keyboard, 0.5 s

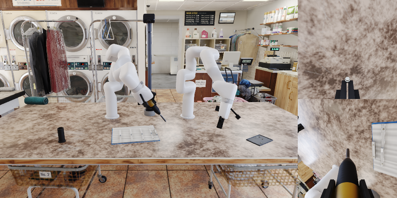R 12 371 1221, 55 75 37, -82 56 9, 36. L 473 528 1243, -28 93 -23, -52 -35 -78, 2. Camera 627, 0 27 96, 100 0 0

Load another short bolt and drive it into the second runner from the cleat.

R> d2 f3 w1 x35 L> a93 r6 w13 k12 e34 l4 x2
